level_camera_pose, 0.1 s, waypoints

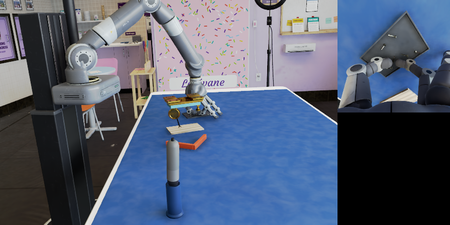R 120 496 1611, 0 100 0, 87 1 -49, 7, tips 0 -16 158, 30 124 157, 0 14 160, -30 124 158. Base. Camera 504, -2 28 96, 100 6 0
R530624653500600500587501451007t500500500i500500500m500500500r500500500 B500500500

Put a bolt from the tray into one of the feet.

R530624653499600500587501450000t500505500m500496500r500501500
